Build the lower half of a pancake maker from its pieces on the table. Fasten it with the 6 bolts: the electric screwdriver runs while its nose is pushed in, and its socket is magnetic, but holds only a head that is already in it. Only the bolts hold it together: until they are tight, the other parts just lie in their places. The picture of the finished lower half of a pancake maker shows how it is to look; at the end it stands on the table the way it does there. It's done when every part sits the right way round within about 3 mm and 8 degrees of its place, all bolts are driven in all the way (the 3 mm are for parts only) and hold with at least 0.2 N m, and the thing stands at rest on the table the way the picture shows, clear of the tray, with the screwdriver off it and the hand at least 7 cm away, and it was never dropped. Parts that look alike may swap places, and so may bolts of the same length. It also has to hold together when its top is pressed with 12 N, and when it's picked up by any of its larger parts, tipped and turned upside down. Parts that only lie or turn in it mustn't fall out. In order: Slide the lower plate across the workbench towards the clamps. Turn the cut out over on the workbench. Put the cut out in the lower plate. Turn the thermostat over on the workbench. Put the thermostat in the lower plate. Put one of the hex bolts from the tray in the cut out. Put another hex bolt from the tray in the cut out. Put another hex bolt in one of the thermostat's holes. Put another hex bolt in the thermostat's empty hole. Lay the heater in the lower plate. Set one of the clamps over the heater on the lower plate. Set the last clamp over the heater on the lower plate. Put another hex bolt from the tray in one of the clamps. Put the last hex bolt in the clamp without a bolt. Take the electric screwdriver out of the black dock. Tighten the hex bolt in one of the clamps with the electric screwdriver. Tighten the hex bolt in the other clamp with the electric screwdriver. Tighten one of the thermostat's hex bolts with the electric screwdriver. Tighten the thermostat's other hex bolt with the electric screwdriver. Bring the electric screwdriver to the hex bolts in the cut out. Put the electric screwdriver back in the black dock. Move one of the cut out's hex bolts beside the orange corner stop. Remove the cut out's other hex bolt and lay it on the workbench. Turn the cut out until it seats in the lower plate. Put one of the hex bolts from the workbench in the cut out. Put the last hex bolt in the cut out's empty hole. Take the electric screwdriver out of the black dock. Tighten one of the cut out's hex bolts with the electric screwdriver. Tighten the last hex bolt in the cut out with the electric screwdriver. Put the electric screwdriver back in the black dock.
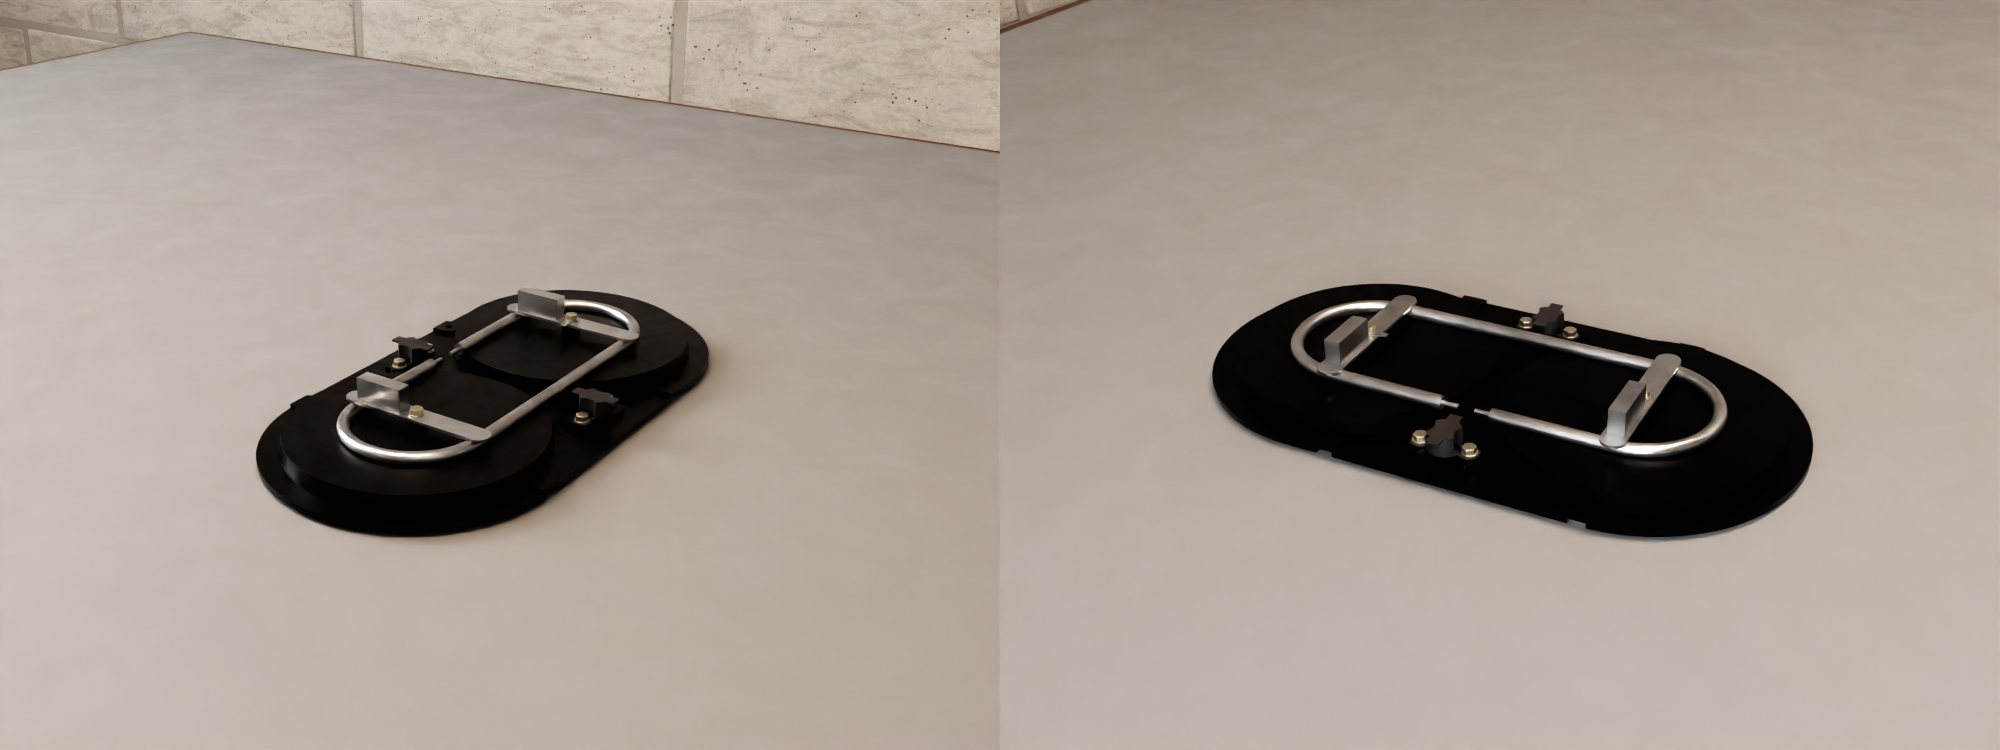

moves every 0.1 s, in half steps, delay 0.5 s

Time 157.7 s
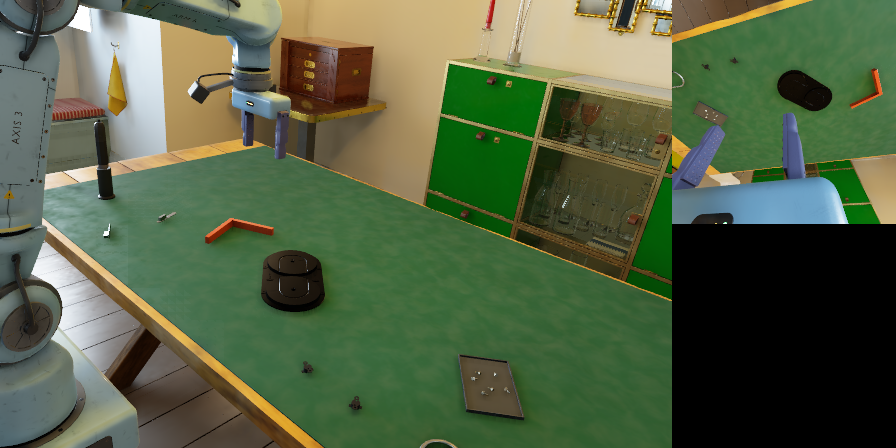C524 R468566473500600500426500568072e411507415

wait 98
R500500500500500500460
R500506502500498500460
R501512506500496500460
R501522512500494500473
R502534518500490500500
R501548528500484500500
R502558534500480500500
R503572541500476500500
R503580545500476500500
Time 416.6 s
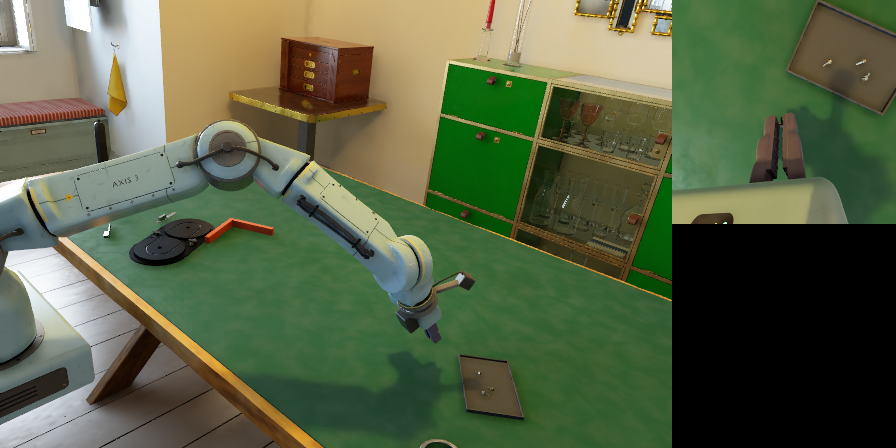C524 R556644453544587523549498413006e462564455

R417500557491490507500
R417502555491490507500
R417502557489490507500
R421500558489492507500
R421502558491490507500
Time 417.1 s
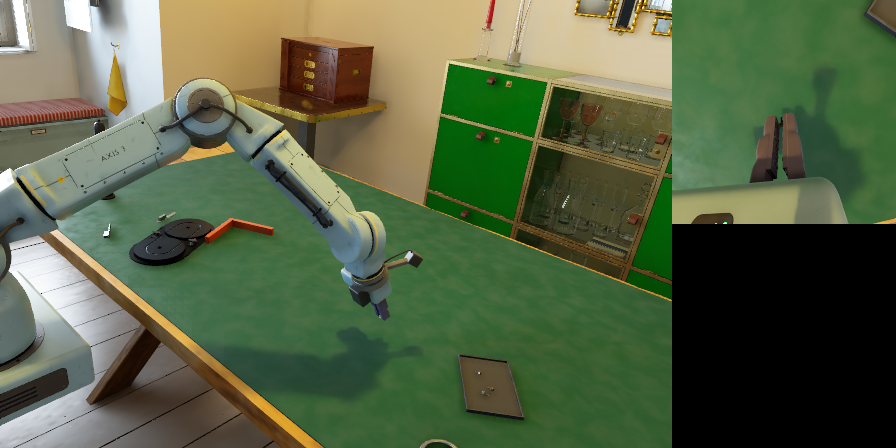C524 R534645468535592520558495418006e449552469

R419502557491490507500
R419502555489490507500
R421502556489490507500
R421500554489490505500
R419500555489490505500
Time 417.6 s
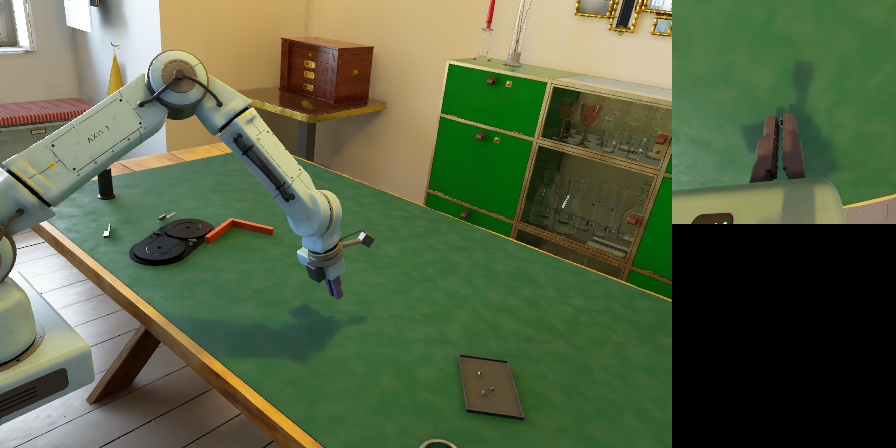C524 R511645483528595514565492425006e434544482

R419500555489490505500
R421500556489490505500
R419500555489490505500
R419500555489490505500
R419500555489490505500
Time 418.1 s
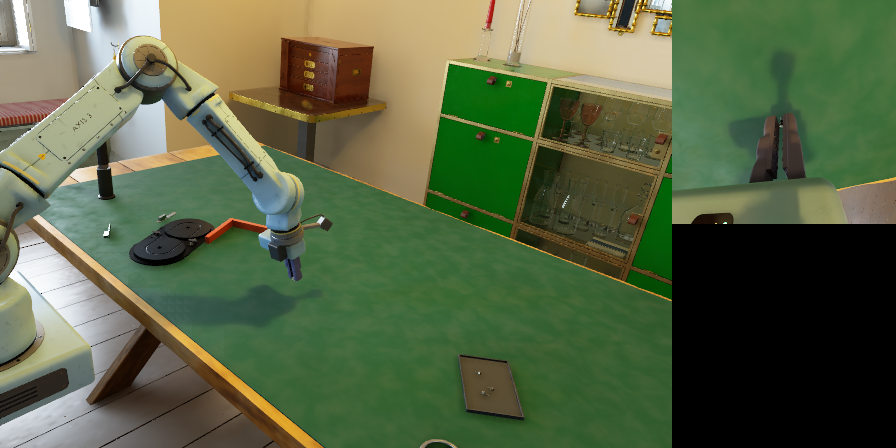C524 R489645498522597507573489432006e416541494

R419502555489490505500
R421500556490490503500
R419500557490488503500
R421502556490488503500
R421502558488490503500
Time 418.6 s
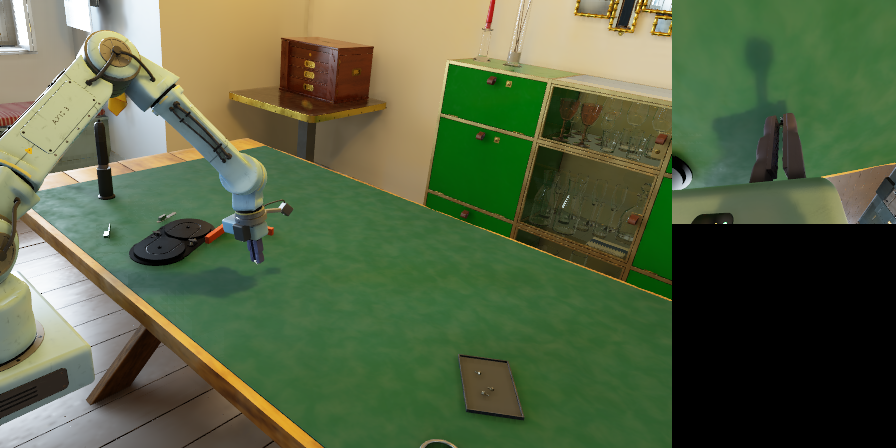C524 R466645513517599499580486441006e395542504

R419502557488490503500
R419502557490488503500
R421502556490488503500
R421502556490490503500e443530510
R419500555490490503500
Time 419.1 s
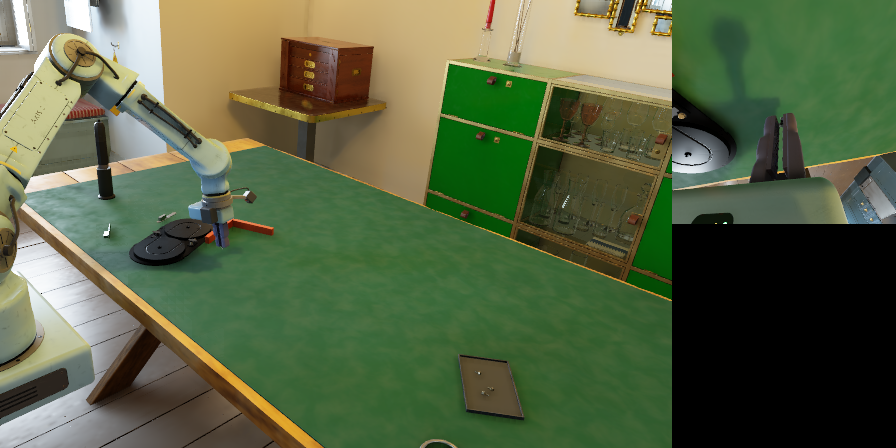C524 R442645530514598490586483453006e371548510

R418500553488488501500
R424500550488488501500
R430504548490490501500
R441514542492492501500
R456524531496494502500
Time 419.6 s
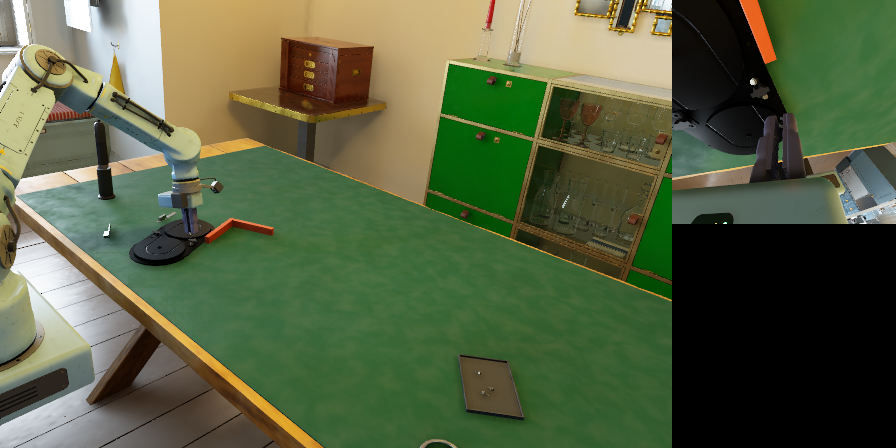C524 R422645544514597482591480463006e358553512

R476534517498496502500
R491532507
R500522504
R502510502500500500500
hold
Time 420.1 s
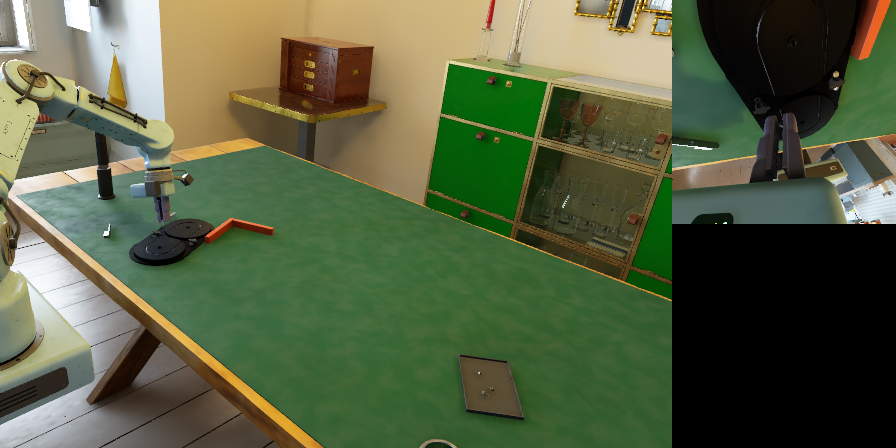C524 R400647558515595473594478475006e348563514

R500502498
hold
hold
hold
hold
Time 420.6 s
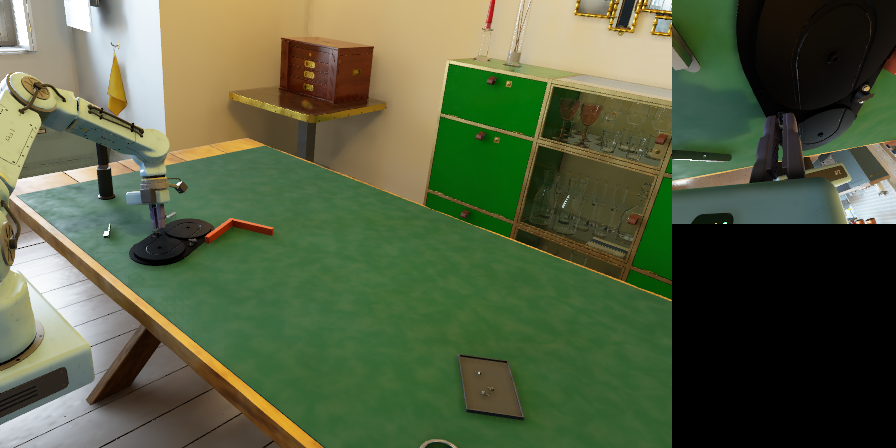C524 R398653560515595472595478476006e348567516

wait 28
R500502500
R500504500
R500504500
R500504500
R500504500
R500504500
hold
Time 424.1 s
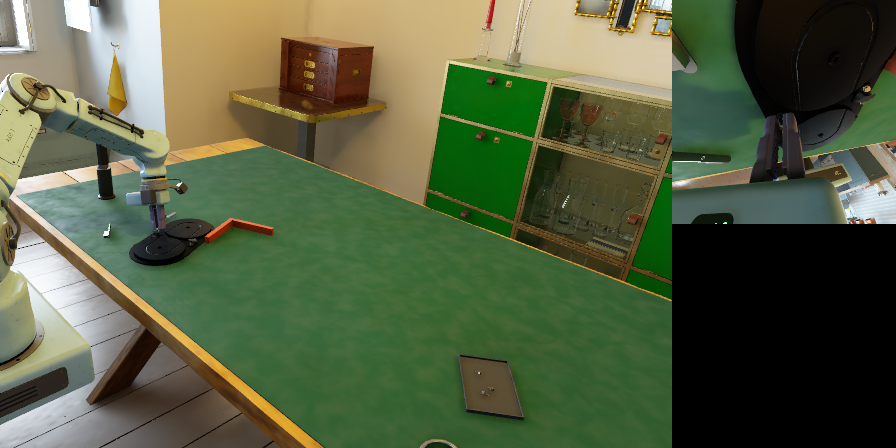C524 R398653560515595472595478476006e348567516

hold
hold
hold
hold
hold
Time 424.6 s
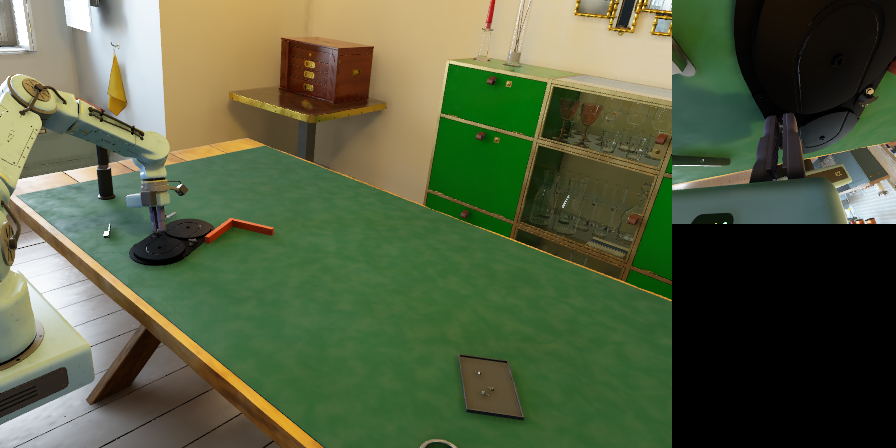C524 R398654560515595472595478476006e348568516

R500502500
hold
hold
hold
hold
hold
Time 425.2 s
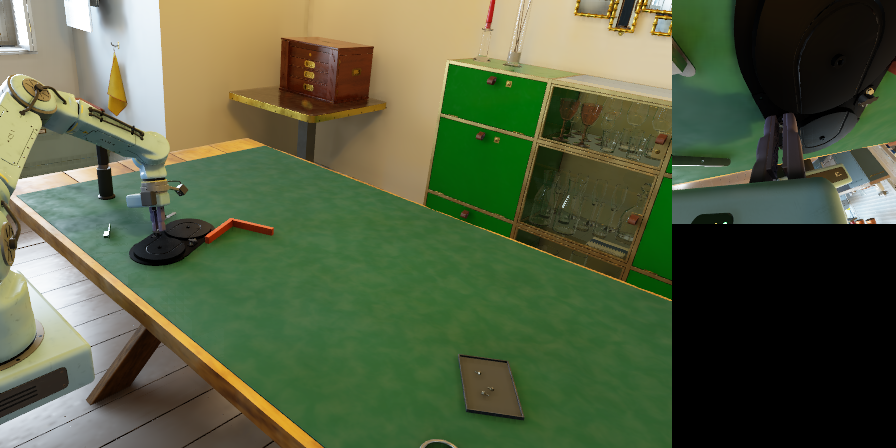C524 R398654560515595472595478476006e348568516

hold
R500500500500500500515
R500500500500500500504
hold
hold
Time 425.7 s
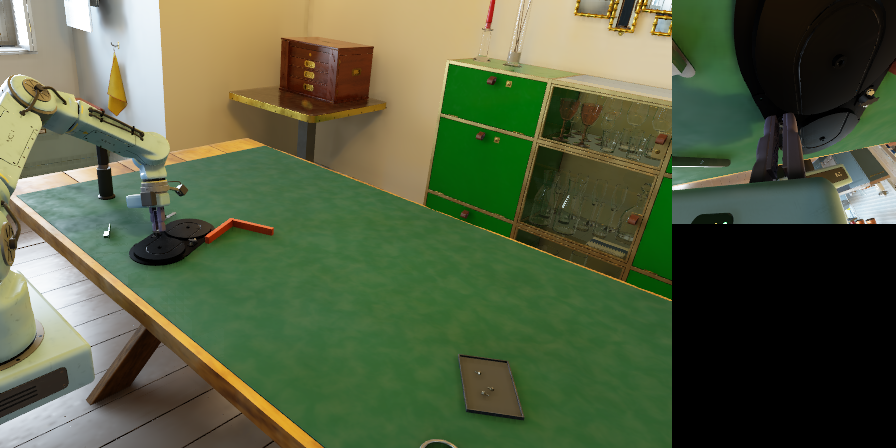C524 R398655560515595472595478476006e348568516

hold
hold
hold
hold
hold
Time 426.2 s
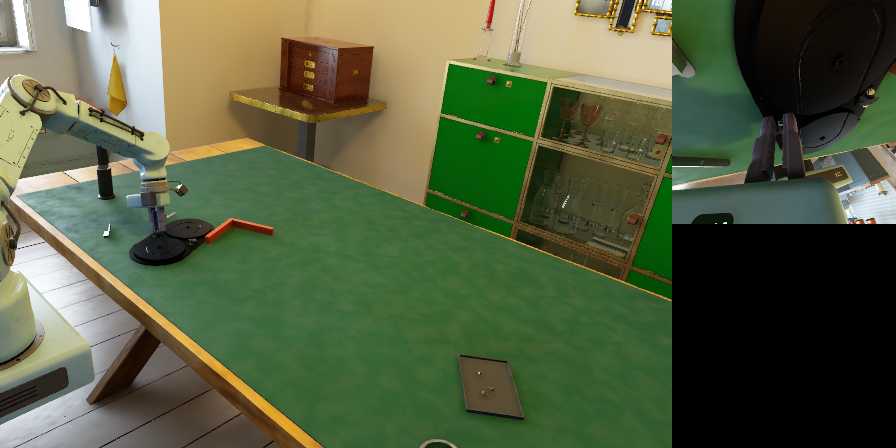C524 R398655560515595472595478476010e348568516

hold
hold
R502498500
R502492500
R502484500
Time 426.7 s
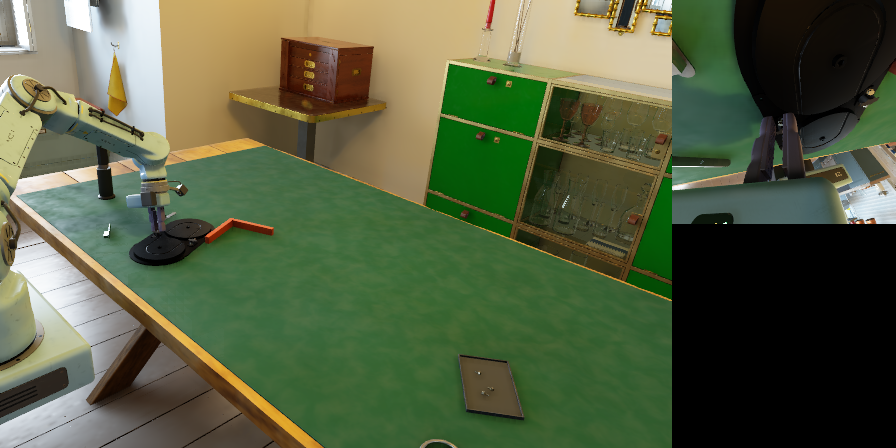C524 R398655560515595472595478476010e348568516

R500474500
R500464500
R498464500
R500472500
R500484500
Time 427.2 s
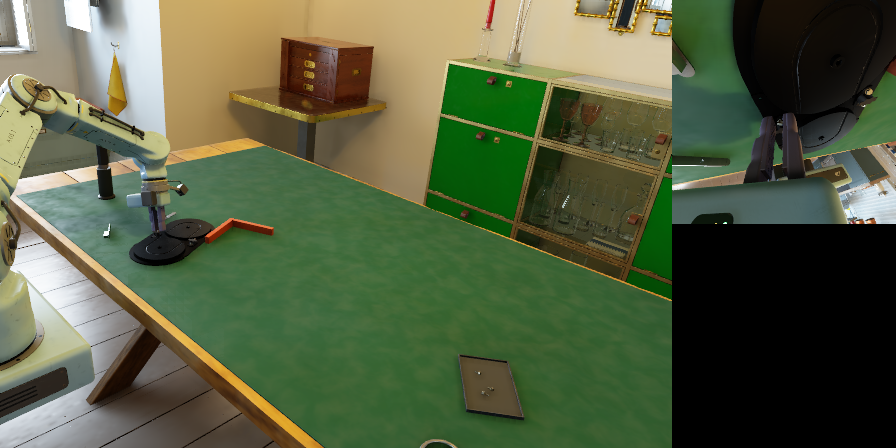C524 R399654560515595472595478476010e348568516

hold
hold
hold
hold
hold
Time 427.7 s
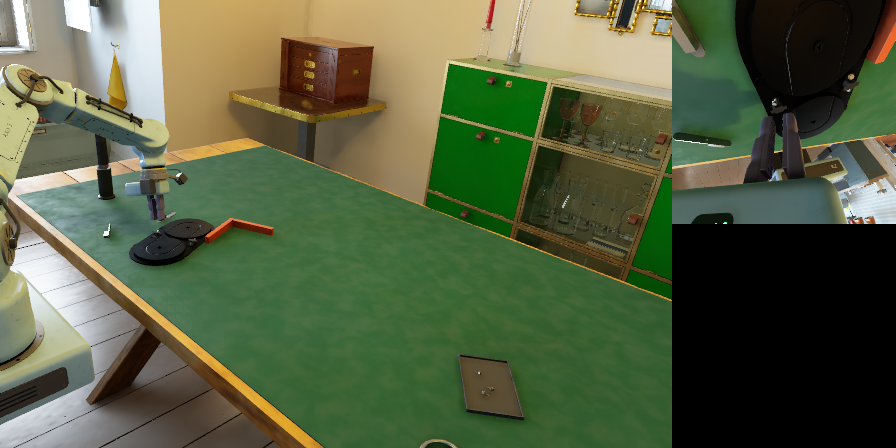C524 R399645560515595472595478476010e348562514

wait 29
B500496500
B500488500
B500477500
B500467500
B500458500
B500451500
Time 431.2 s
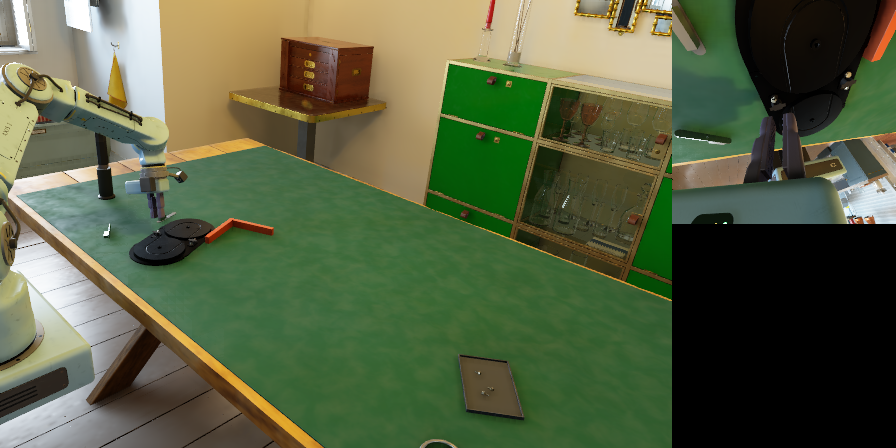C524 R399645560515595472595478476010e348562514

B500445500
B500440500
B501438500
B501437500
B500436500
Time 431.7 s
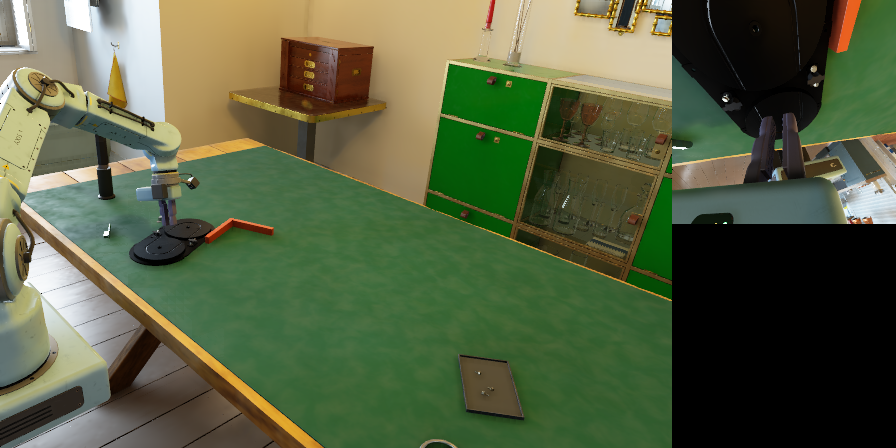C524 R411645549515595472595478476010e358562504

B500438500
B500441501
B500447500
B501454500
B501462500
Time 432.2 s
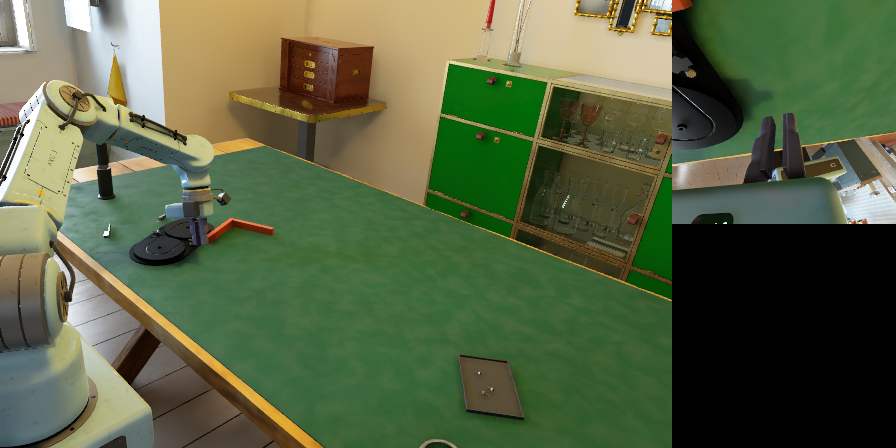C524 R438645523515595472595478476010e387562477

B500471500
B500481500
B500491500
hold
hold
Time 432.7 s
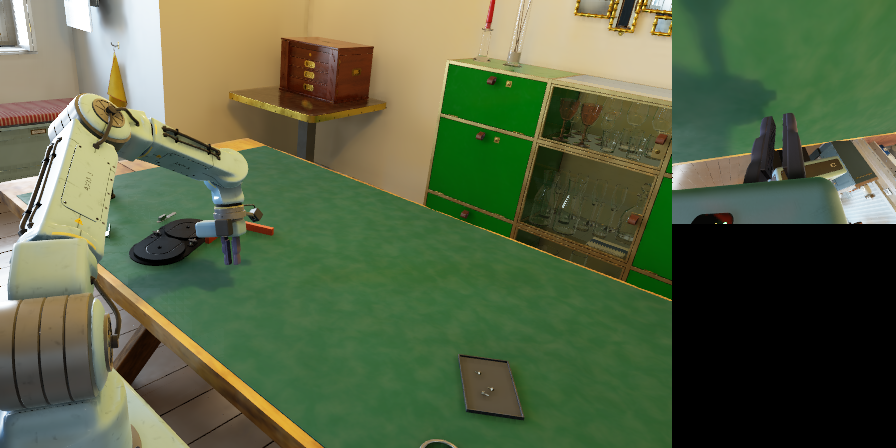C524 R458645506515595472595478476010e405562461

hold
hold
hold
hold
hold
